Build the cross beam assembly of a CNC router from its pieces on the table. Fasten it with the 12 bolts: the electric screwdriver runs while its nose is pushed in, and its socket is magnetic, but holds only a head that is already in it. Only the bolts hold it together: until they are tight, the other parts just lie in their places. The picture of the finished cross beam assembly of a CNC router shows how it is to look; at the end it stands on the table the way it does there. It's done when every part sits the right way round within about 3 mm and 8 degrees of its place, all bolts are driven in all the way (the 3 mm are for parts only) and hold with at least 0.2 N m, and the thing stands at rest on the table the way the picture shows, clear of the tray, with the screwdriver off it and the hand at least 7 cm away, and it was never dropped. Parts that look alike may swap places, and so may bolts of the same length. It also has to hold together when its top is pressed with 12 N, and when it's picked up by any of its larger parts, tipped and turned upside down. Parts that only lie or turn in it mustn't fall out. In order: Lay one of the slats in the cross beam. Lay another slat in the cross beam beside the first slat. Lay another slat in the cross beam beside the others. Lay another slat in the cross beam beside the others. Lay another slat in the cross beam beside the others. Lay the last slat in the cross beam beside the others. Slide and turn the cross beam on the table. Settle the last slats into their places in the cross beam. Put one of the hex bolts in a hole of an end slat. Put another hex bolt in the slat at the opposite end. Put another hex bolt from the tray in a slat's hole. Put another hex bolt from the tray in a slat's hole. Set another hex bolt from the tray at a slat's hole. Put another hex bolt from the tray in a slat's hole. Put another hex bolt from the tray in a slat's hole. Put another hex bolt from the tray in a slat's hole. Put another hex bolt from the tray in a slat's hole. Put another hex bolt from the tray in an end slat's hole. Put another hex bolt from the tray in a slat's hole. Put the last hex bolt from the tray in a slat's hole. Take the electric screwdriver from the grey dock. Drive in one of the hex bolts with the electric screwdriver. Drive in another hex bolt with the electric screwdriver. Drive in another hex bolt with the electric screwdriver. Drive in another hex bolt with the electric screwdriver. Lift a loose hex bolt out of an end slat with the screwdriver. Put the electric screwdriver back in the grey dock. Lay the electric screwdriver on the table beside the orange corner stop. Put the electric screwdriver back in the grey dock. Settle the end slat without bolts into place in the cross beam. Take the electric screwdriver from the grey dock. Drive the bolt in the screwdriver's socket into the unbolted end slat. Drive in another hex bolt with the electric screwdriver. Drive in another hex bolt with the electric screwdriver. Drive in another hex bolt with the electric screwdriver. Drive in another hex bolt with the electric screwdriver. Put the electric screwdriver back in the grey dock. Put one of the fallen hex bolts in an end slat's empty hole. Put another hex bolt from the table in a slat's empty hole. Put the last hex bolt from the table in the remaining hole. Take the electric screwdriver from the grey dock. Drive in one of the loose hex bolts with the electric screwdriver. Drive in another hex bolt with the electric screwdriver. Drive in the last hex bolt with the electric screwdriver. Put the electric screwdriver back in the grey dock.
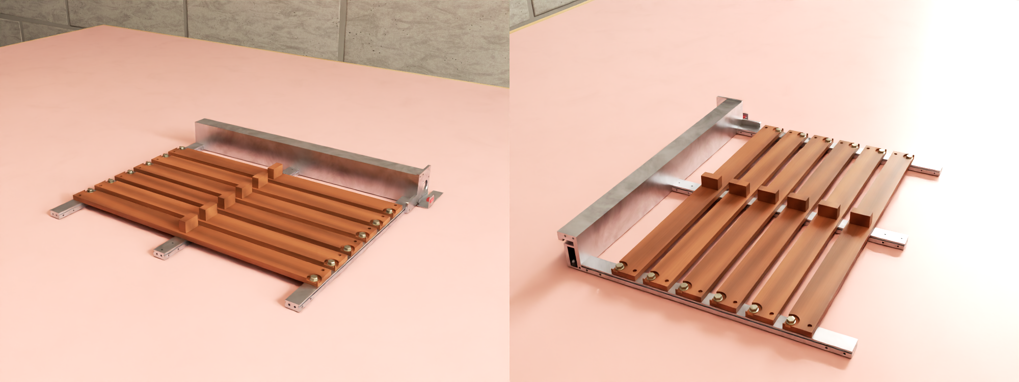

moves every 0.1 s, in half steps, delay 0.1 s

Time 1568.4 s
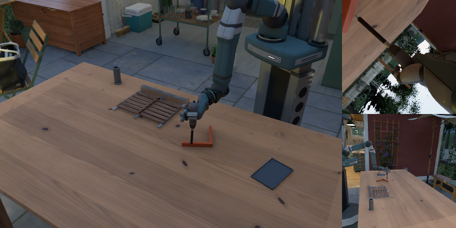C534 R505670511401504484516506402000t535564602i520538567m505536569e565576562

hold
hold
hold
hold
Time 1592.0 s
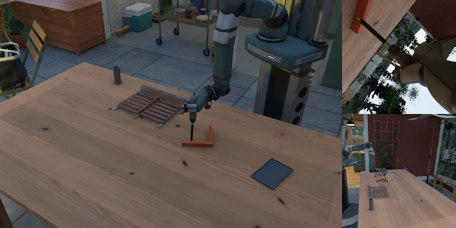C534 R506672526401503490509490401000t535564603i520538567m506536568e560580565

R499498489
R499498489
R500500491
R500500491i500507491
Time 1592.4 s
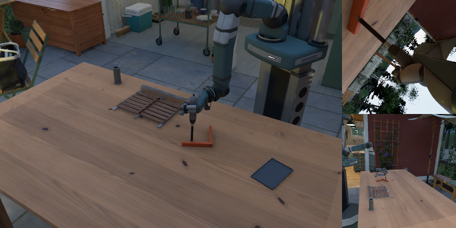C534 R506672524401503489510489401000t535564603i520538567m505536569e560580564

R498498492499498498500
R500498496
hold
hold
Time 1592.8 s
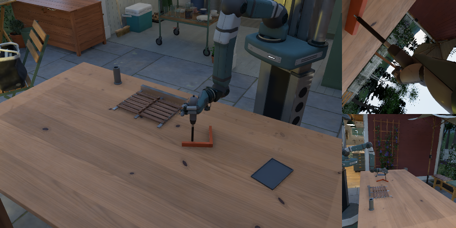C534 R506672523401504489511490401000t535564603i520538567m505536569e561580564

hold
hold
hold
hold
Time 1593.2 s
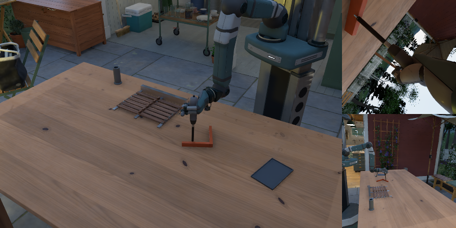C534 R506672523401504489511490401000t535564603i520538567m505536569e561580564

hold
hold
hold
hold
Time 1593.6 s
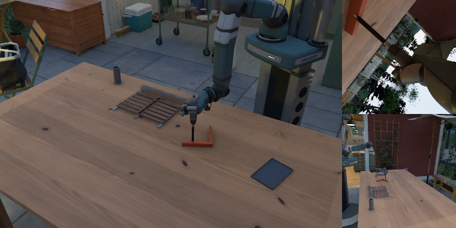C534 R506672523401504489511490401000t535564603i520538567m505536569e561580564

Rm500508489
hold
hold
hold
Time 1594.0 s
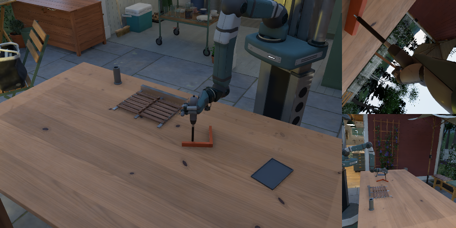C534 R506672523401504489511490401000t535564603i520538567m505536569e561580564

Ri501507490
hold
hold
hold
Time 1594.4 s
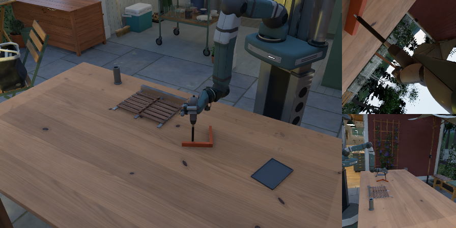C534 R506672523401504489511490401000t535564603i520538567m505536569e561580564

hold
R497500499
R498500496
R498498496
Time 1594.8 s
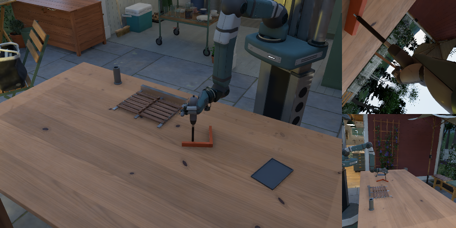C534 R506672522401504489511490401000t535564603i520538567m505536569e561580564

R499498498m501508489
R499498498
R498498496
R498498496i500508491
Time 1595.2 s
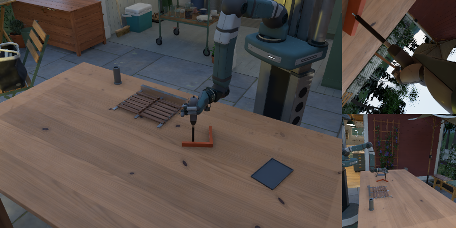C534 R506672522401504488511490401000t535564603i520538567m506536569e561580563

R499498498
hold
hold
hold
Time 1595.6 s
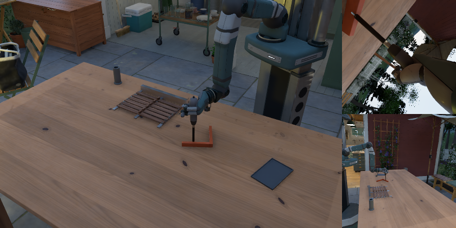C534 R506672521401504488512490401000t535564603i520538567m506536569e561580563

hold
hold
hold
hold
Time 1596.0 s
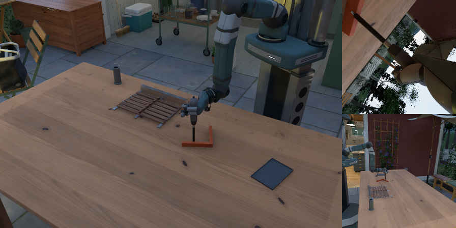C534 R506672521401504488512490401000t535564603i520538567m506536569e561580563

hold
hold
hold
Rm500508489
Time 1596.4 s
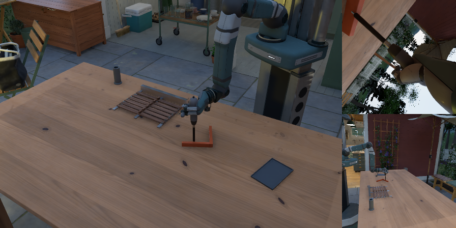C534 R506672521401504488512490401000t535564603i520538567m506536569e561580563

hold
hold
hold
hold
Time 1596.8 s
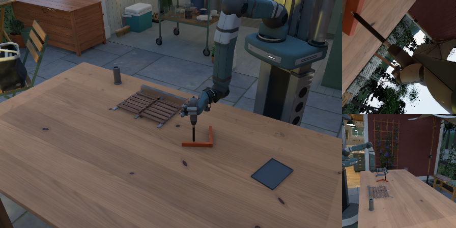C534 R506672521401504488512490401000t535564603i520538567m505536569e561580563

hold
Ri501508492
hold
hold
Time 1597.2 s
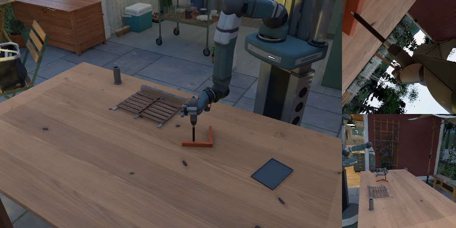C534 R506672521401504488512490401000t535564603i520538567m505536569e561580563

hold
hold
Ri500508491
hold
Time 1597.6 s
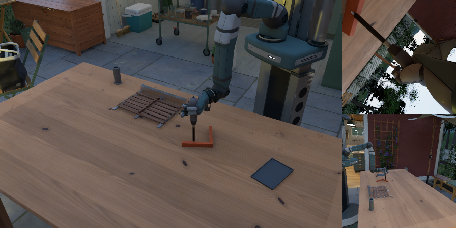C534 R506672521401504488512490401000t535564603i520538567m505536569e561580563

hold
hold
hold
hold
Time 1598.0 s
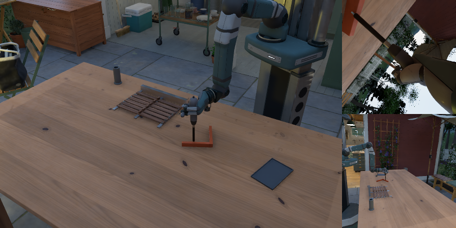C534 R506672521401504488512490401000t535564603i520538567m505536569e561580563

hold
Rm500507488
hold
hold
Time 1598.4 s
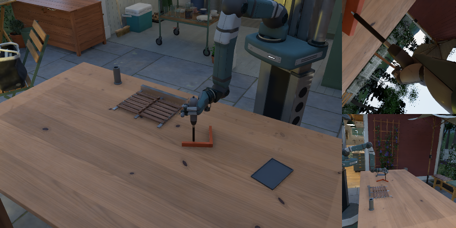C534 R506672521401504488512490401000t535564603i520538567m505536569e561580563

hold
hold
Rm501508488
hold
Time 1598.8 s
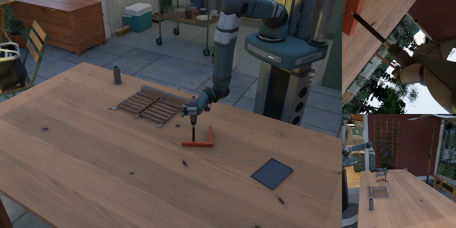C534 R506672521401504488512490401000t535564603i520538567m505536568e561580563

hold
hold
hold
hold
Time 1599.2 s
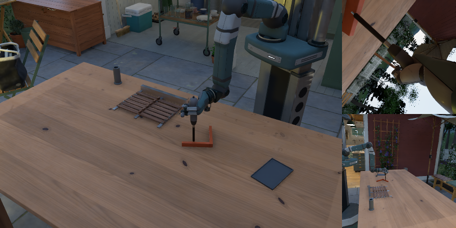C534 R506672521401504488512490401000t535564603i520538567m506536568e561580563

hold
hold
hold
hold
Rm500508489
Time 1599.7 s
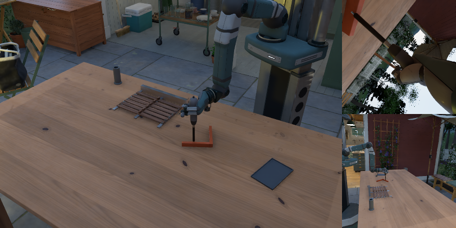C534 R506672521401504488512490401000t535564603i520538567m506536568e561580563

hold
hold
hold
R499498507
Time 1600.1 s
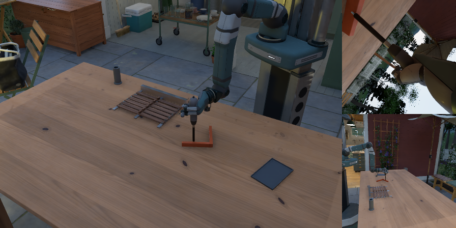C534 R506672521401504488512490401000t535564603i520538567m505536569e561580563

R499498512
R499498512
R499498512500502500500
R500500513
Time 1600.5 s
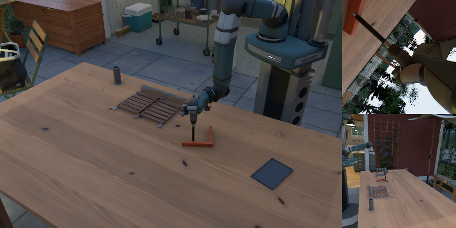C534 R506671523401504488511489401000t535564603i520538567m505536569e561580564

R500500513499502498500
R500500513499502498500
R500498513i501507491
R500500513500502500500
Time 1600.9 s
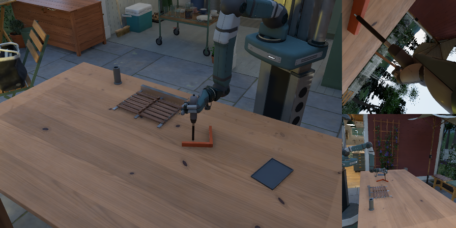C534 R506672525401503490510489401000t535564603i520538567m505536569e560580564

R500498509504502500500
R499498494517500498500
R499496480525496496500i500507491
R500494479525496496500
